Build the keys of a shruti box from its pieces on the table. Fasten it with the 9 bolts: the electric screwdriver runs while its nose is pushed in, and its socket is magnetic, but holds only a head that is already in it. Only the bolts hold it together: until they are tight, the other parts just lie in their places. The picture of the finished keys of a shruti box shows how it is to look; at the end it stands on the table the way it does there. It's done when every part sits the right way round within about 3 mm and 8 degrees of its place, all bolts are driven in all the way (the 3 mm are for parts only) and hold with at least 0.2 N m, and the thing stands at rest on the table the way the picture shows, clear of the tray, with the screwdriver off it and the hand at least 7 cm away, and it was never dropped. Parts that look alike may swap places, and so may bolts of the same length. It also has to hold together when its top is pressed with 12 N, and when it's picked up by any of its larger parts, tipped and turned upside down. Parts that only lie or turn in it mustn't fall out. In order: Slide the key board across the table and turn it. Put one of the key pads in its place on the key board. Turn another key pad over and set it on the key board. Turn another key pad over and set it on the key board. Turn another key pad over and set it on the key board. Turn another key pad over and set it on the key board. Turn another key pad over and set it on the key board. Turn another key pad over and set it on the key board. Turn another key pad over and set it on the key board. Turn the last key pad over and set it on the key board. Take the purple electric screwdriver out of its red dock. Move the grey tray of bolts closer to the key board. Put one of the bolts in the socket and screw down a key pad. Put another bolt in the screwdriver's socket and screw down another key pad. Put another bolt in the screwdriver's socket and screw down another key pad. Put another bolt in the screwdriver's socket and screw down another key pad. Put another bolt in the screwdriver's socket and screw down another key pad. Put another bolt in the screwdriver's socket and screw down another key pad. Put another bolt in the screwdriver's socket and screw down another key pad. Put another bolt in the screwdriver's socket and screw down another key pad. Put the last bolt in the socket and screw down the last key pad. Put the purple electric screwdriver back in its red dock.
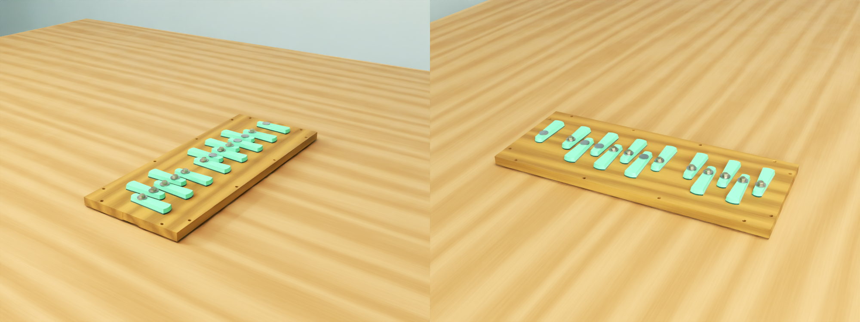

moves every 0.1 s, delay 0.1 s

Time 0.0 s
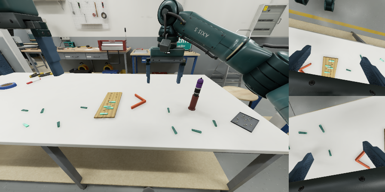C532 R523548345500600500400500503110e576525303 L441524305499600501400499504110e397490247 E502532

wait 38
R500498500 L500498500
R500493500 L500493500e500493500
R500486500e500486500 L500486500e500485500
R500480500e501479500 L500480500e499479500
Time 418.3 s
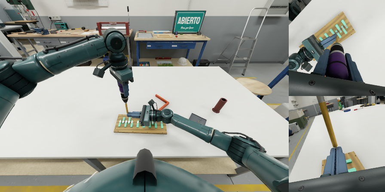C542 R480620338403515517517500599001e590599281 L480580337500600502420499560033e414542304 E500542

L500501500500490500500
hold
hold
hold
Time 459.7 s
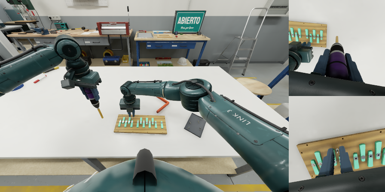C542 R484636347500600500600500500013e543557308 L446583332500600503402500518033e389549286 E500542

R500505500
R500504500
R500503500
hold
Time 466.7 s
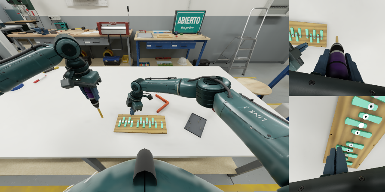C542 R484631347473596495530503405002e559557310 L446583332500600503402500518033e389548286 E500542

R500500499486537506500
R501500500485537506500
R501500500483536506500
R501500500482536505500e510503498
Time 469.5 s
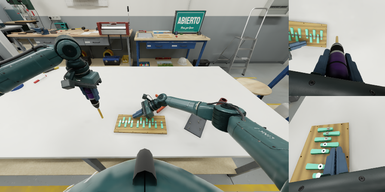C542 R486637346417554486483500599002e577578302 L446583332500600503402500518033e389549286 E500542

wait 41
R500501500
hold
R499501500
hold
R500500500500500500514
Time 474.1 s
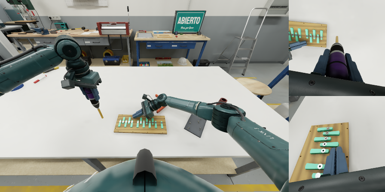C542 R486638347417554486483500598002e576579302 L446583332500600503402500518033e389549286 E500542

R501500500500500500506
hold
hold
hold
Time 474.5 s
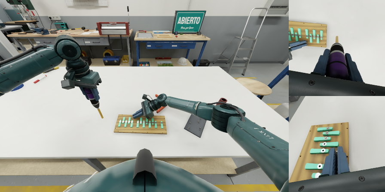C542 R486638347417554486483500598005e576579302 L446583332500600503402500518033e389549286 E500542

R500499500
R500497500
R500494500500500498500
R500491500500500496507
R500492500501500492500 L500499500
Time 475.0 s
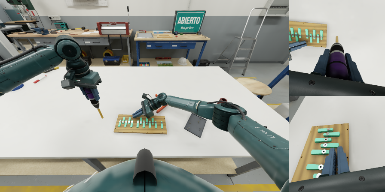C542 R486635347419557486483500598007e577576303 L446583332500600503402500518033e389549286 E500542

R500496500503500485500
R500498499504500480500
R501499500504500478500
R502500500504500476500
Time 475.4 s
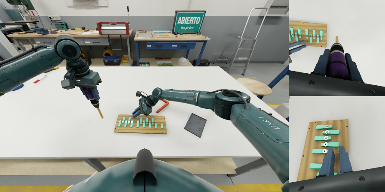C542 R486634347441580490483500599012e574563308 L446583332500600503402500518033e389549286 E500542

R503500500504500475500
R503499500504500475500
R503499501504500476500
R504498501504500476500
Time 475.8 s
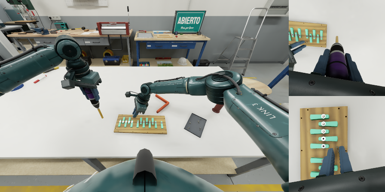C542 R488634347475597495483500599012e559549311 L446583332500600503402499518033e389549286 E500542

R504498500504500477500
R503498500503500481500
R501498500502500487500
R501499500501500493500
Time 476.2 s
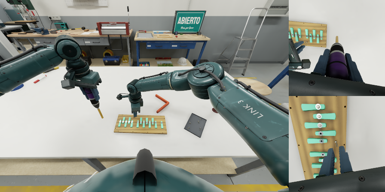C542 R489633347499600499483500599012e546545310 L446583332500600503402500518033e389549286 E500542

hold
hold
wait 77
R500501500500499500497
R500504500
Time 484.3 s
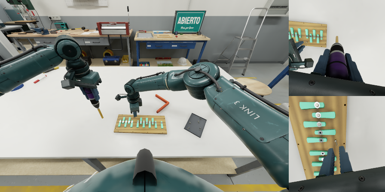C542 R489633347501600500483500599012e544545309 L446583332500600503402500518033e389549286 E500542

R499508500500498500500e501510500
R499512500501497500500 Le500501500
R500513500501497500500e500513499
R500511500500498500500 Le500497499
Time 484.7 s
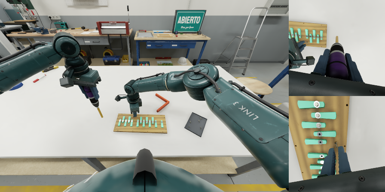C542 R489637347501600500479500598008e544549309 L446583332500600503402500518033e389548286 E500542

R501511500
R499506501
R499502500
hold
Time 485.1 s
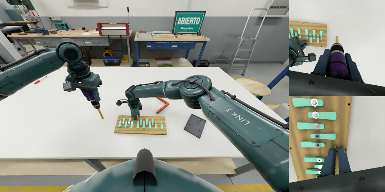C542 R489643347501600500478500598008e543554308 L446585332500600503402500518033e389551286 E500542

R500501500500500500491
hold
hold
hold
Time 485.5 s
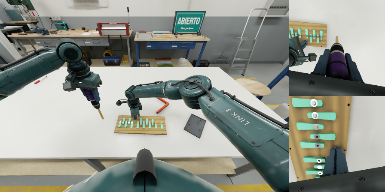C542 R489643347501600500478500598001e543554308 L446585332500600503402500518033e389551286 E500542

hold
hold
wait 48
R500498499
R500493499
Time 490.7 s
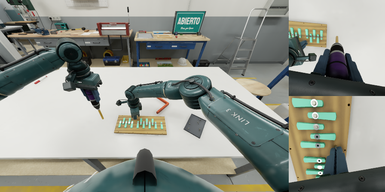C542 R489643347501600500478500598002e543554309 L446585332500600503402500518033e389551286 E500542

R499487500501500502500
R499482500501501504500
R499484499501502508500
R499490498502503513500
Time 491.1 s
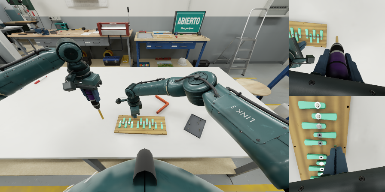C542 R488637347496600501479498598002e549549310 L446585332500600503402500518033e389551286 E500542

R498495497502504517500
R498497497502505520500e537499502
R498497496502505521500 L504499501e502498503
R498496496501505520500 L510498502
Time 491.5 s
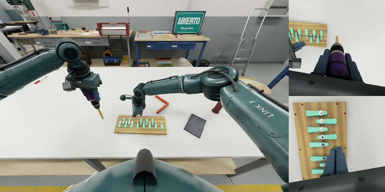C542 R487634346470595506488490599002e565548311 L446584332500600503402500518033e389550286 E500542

R499496496501505520500 L518495503e510490511
R499496496501504521500 L525495504
R498497495501503521500 L529494506
R498497496500504521500 L531494508e522487519
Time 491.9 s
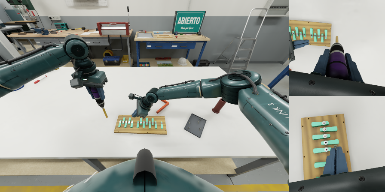C542 R486632344442581510498486599002e580555308 L455583333500600503402500518033e396547293 E500542

R498495496500504521500 L531493509
R499495495500503520500 L531493508e524489517
R500496495499503520500 L531494507
R501494496499503521500 L530492506
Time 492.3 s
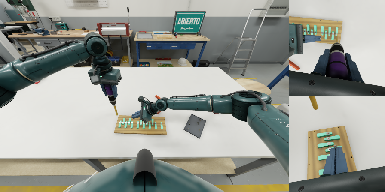C542 R486630342421560514508488599002e592572300 L469581337500600503402500518033e407542301 E500542

R501494496500502521500 L525495505
R500495495499502521500 L519500504
R500495495499502522500 L512504503
R501494496499502521500 L505505501
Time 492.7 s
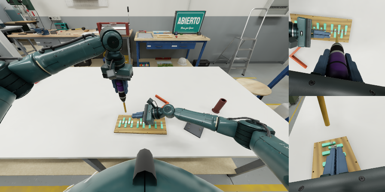C542 R486627340407532516514493599002e594594284 L479580339500600503402500518033e414542304 E500542

R500494496499501520500 L501503500
R498494497499500518500
R494497498499500513500
R490498499500500508500e483507494
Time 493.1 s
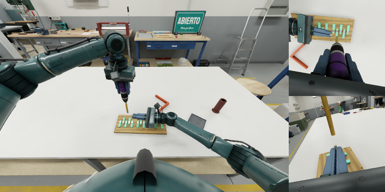C542 R486625339402505517517499599002e587606273 L480581339500600503402500518033e414542305 E500542

R489499501
R491500501
R495500501
hold
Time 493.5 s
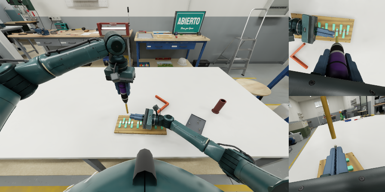C542 R482625339401500517517500599002e583608274 L480582339500600503402500518033e414543304 E500542

hold
hold
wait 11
R498499500
R495497501
